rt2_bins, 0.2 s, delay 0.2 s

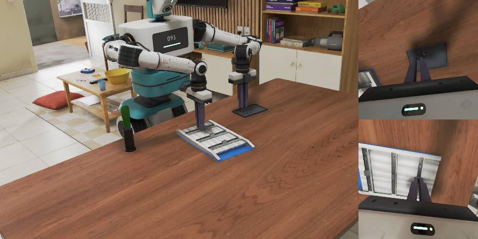R 394 -72 38, 0 0 -100, -99 16 0, 7. L 370 227 40, 0 0 -100, 21 98 0, 11. Base. Camera 1553 -1096 722, -73 57 -39, 64 77 -7

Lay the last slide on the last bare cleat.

0 127 126 128 128 128 128 255 128 128 128 128 128 128 233 128 128 128
